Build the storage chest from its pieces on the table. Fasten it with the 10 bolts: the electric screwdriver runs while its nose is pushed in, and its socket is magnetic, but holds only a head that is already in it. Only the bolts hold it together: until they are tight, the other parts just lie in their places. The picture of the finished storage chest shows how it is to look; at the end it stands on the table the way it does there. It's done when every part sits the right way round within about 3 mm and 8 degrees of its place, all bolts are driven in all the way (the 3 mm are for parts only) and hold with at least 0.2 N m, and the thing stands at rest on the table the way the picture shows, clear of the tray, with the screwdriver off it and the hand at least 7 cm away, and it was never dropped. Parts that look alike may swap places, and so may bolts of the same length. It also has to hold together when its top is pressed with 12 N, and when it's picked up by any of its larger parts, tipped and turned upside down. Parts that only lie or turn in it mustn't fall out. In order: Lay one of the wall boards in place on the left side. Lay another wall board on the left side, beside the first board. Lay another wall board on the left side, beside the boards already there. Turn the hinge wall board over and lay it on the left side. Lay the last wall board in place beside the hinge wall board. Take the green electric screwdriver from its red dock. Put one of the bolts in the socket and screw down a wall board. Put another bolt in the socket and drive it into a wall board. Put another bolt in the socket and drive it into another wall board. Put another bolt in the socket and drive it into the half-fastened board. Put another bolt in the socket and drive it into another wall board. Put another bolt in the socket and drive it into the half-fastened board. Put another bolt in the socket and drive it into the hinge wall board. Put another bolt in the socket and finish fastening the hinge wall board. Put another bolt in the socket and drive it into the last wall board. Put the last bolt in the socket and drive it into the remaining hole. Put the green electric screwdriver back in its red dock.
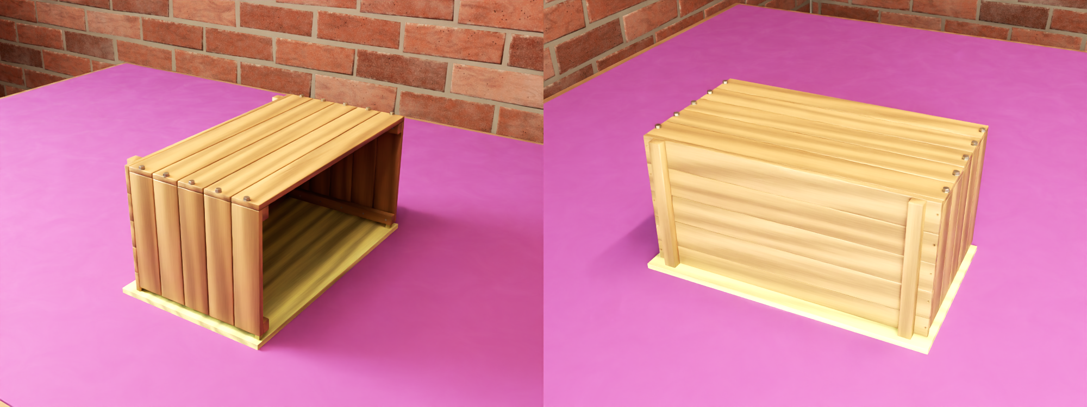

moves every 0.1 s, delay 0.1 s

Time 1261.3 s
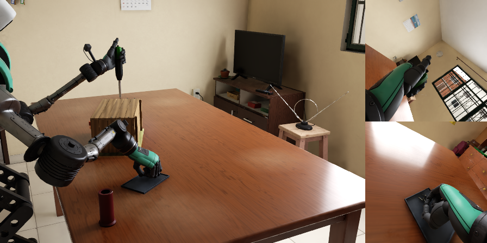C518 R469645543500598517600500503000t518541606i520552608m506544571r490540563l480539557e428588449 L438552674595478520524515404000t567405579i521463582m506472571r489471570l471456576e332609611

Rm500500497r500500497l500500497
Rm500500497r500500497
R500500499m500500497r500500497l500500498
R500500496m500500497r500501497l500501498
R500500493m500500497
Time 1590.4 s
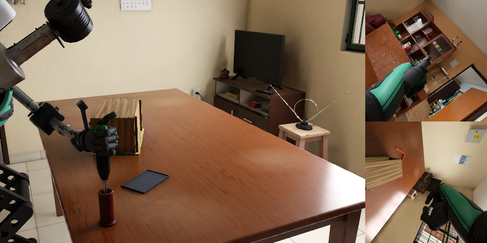C518 R420503589579558518468515594000t518536606i519558608m507543574r490540566l479539560e426509494 L444581462487478403402515510000t566405579i521464580m505472569r489472569l471457575e374601576

L500516500
L500511500
L499508499e501499500
L499506498
L500503499
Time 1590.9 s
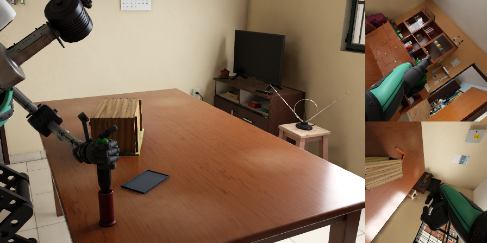C518 R420503589579558518468515594000t518536606i519558608m507543574r490540566l479539560e426509494 L444589462487478403402515510000t566405579i521464580m505472569r489472569l471457575e372603574

hold
hold
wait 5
L499500499
L499501499
L499502499
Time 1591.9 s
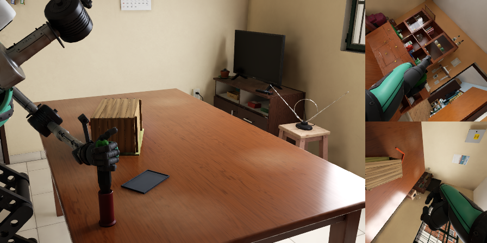C518 R420503589579558518468515594000t518536606i519558608m507543574r490540566l479539560e426509494 L444590462487478403402515510000t566405579i521464580m505472569r490472569l471457575e373603574

L499503500r500499496
L499503500500500500500i500498501m500497502r500497502l500499501
Li500483515m500482525r499483522l499491507
Li501465522m499459536r498459534l499481513
Li501463517m499448535r498459527l498481512
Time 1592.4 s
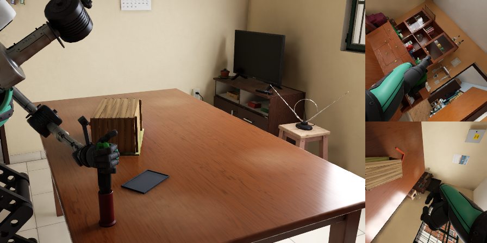C518 R420503589579558518468515593000t518536606i519558608m507543574r490540566l479539560e426509494 L444591462486478403402515510000t565405580i522456590m506464584r489463583l471452580e372603574

Li501469509m499463519r498470513l498487507
Li501486504m500483506r499487504l498492503
Li501494502m500493501r499492503l499495502
hold
hold
